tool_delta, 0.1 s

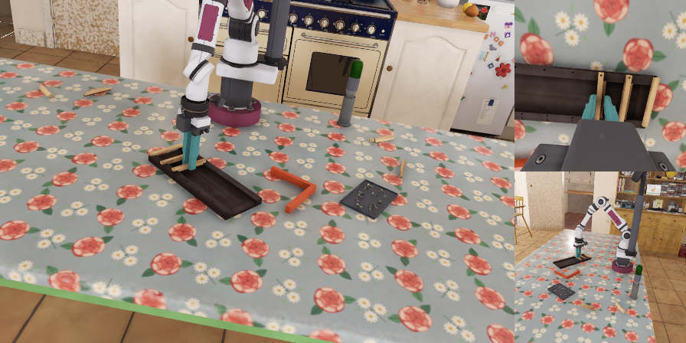R -99 616 1035, -4 100 -3, -69 -1 72, 14. Camera 644, 6 51 86, 99 -12 0

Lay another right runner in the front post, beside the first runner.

R498500500500499500496
